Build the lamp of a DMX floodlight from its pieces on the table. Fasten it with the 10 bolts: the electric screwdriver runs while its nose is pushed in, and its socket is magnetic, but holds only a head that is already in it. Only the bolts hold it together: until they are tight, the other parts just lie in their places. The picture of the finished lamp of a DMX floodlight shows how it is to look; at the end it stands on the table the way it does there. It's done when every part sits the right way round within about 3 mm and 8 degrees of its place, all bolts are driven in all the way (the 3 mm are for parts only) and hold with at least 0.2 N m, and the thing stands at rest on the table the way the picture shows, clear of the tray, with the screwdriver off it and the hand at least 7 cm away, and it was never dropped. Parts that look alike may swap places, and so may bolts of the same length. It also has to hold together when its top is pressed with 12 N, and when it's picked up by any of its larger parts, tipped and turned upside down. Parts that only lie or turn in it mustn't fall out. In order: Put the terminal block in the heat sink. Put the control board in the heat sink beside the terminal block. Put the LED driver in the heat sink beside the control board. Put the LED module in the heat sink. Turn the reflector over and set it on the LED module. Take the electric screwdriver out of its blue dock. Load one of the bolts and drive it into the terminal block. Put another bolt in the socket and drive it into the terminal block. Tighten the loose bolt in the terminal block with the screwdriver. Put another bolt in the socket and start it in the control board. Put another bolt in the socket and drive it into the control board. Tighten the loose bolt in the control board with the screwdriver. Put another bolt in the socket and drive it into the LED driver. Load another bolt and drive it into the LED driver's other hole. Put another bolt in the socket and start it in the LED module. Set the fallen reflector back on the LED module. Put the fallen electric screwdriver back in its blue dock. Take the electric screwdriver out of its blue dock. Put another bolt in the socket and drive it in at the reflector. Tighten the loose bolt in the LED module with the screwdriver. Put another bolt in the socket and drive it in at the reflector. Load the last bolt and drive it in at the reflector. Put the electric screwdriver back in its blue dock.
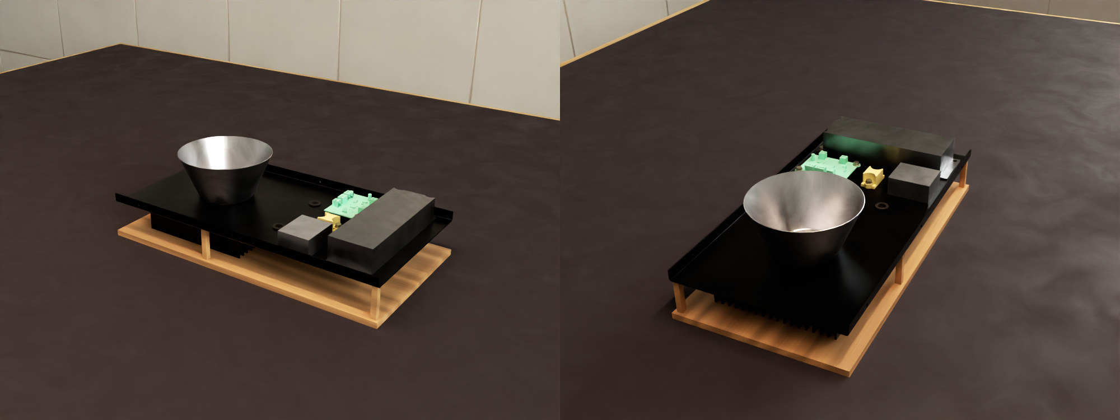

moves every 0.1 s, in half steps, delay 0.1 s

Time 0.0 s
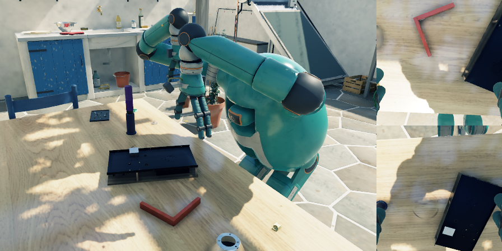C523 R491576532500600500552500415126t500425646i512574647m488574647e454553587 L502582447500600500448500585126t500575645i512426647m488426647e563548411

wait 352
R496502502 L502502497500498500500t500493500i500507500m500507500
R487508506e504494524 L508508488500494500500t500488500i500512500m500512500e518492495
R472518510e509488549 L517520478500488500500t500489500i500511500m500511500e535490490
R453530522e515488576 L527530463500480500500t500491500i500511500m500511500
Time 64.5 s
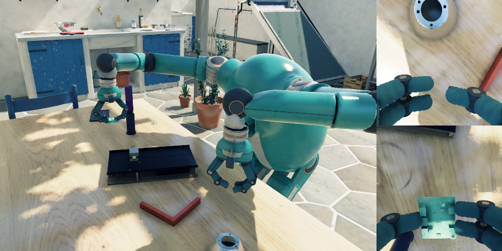C523 R425615526500600500407500464033t500473630i512523630m488523630e453570596 L529614415500600500405500531013t500516630i512486631m488485631e603556404

R548520419500522500500
R538524431500520500500m500498499
R522528455498514499500
R508524477498508499500
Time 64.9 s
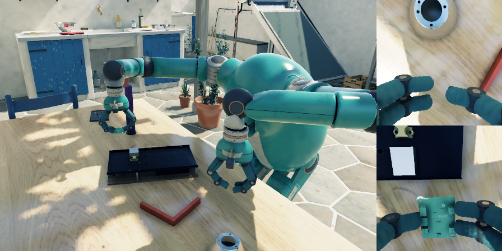C523 R434619511500600501403500478033t500473630i512523630m488523631e451572583 L529614415500600500405500531013t500516630i512486631m488485631e603555404

R500514493
hold
R500500500
hold
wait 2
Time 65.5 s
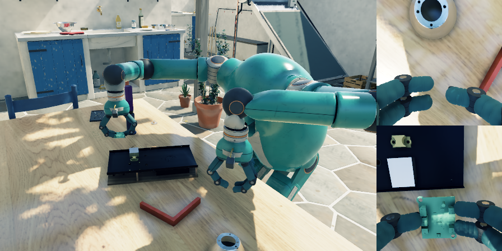C523 R435622508500600500402500481033t500473630i512523630m488523630e451574581 L529614415500600500405500531013t500516630i512486631m488485631e603555404

B500502500
B500507500
B500513500
B500520500
B500525500
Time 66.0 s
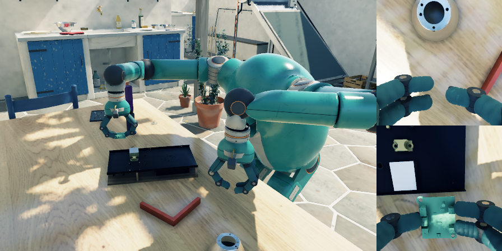C523 R437622506500600500402500481033t500473630i512523630m488523630e453574579 L530614413500600500405500531013t500516630i512486631m488485631e604555402

R501500498 B501530500
B501533500
B501535500
B500534499
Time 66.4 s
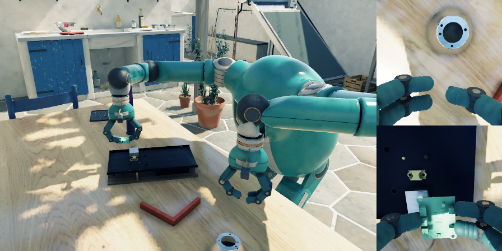C523 R442622497500600500402500481033t500473630i512523630m488523630e459574568 L536614404500600500405500531013t500516630i512486631m488485631e611555391

B500533499
B500531500
B500528500
B500523500
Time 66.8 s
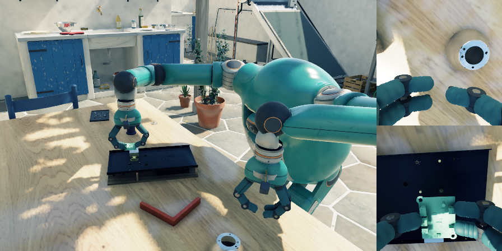C523 R449622485500600500402500481033t500473630i512523630m488523630e466574556 L543614391500600500405500531013t500516630i512486631m488485631e618555379

B501517500
B501511500
hold
hold
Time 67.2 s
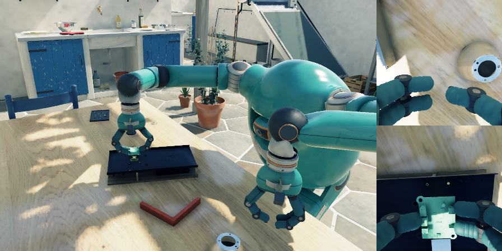C523 R454622476500600500402500481033t500473630i512523630m488523630e470574549 L548614383500600500405500531013t500516630i512486631m488485631e622555372

hold
hold
hold
hold
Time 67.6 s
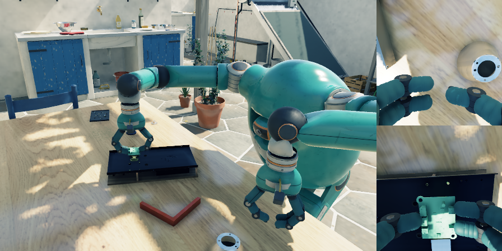C523 R454622477500600500402500481033t500473630i512523630m488523630e470574549 L548614383500600500405500531013t500516630i512486631m488485631e622555372

hold
hold
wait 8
R500506500
R500516500
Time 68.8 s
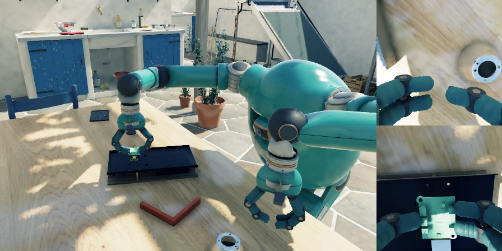C523 R454622477500600500402500481033t500473630i512523630m488523630e470574549 L548614383500600500405500531013t500516630i512486631m488485631e622555372

R501534498
R501552498
R501556498
R500542500
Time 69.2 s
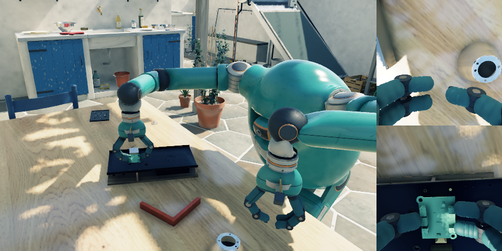C523 R454630476500600500402500481033t500473630i512523630m488523630e471578549 L548614383500600500405500531013t500516630i512486631m488485631e622555372

R500524500
R500512500
hold
hold
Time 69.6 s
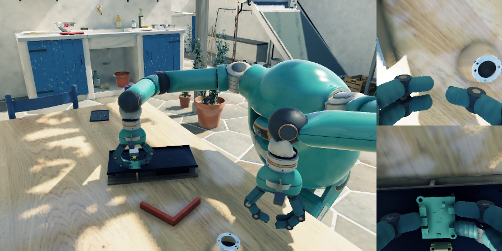C523 R454635476500600500402500481033t500473630i512523630m488523630e471581549 L548614383500600500405500531013t500516630i512486631m488485631e622555372

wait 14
R500502500501500498500
R500504500501498496500
R499506497
R499506497501500498500
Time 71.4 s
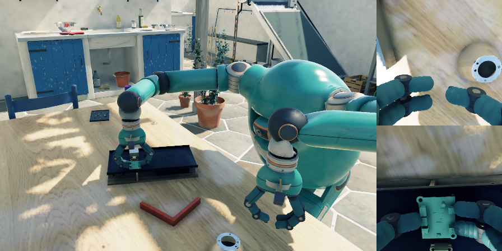C523 R454635476502600500402502481033t500473630i512523630m488523630e471581549 L548614383500600500405500531013t500516630i512486631m488485631e622555372

R500504500
hold
hold
hold
hold
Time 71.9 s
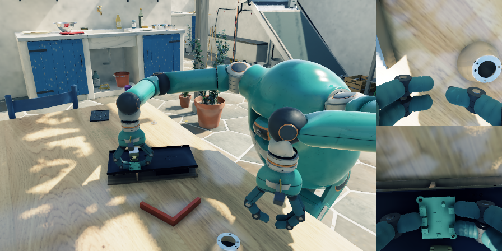C523 R454636476503600501402503481033t500473630i512523630m488523630e471582548 L548614383500600500405500531013t500516630i512486631m488485631e622555372

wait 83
Li500499500
Lt500506505i500494505m500495505
Lt500523516i500477515m500478515
Lt500543518i500456517m500456517
Lt500549511i500449510m500449510
Lt500537501m500463501
